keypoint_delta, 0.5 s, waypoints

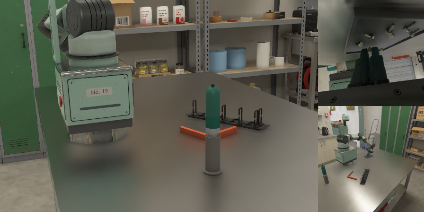R -277 422 1726, 39 59 -71, 88 0 48, 6. Camera 449, -1 26 97, 100 3 0

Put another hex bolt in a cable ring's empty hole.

R548454462500519517492510504
